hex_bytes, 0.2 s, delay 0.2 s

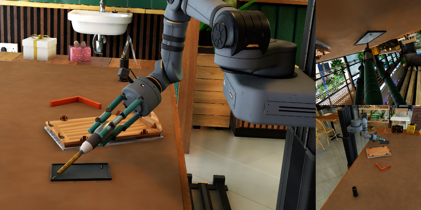R -124 445 1230, -59 47 -66, 81 38 -45, 37. Base. Camera 528, 2 28 96, 100 -6 0

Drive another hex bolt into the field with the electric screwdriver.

8108067D8800800800D88800800800
